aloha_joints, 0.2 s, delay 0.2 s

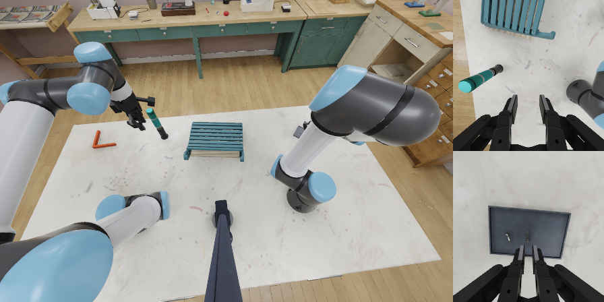R joints -44 2 138 143 89 -9, 427 -582 53, 5 -3 -100, -57 -82 0, 12. L joints -3 -25 112 87 90 93, 379 301 330, 0 0 -100, -100 -10 0, 36. Camera -94 -7 847, 49 -6 -87, -11 -99 0
[-0.045, -0.430, 1.946, 1.513, 1.571, 1.621, 0.43, -0.761, 0.030, 2.414, 2.494, 1.560, -0.149, 0.14]

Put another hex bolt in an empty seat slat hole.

[-0.045, -0.430, 1.946, 1.513, 1.571, 1.621, 0.43, -0.758, 0.083, 2.430, 2.563, 1.560, -0.146, 0.14]
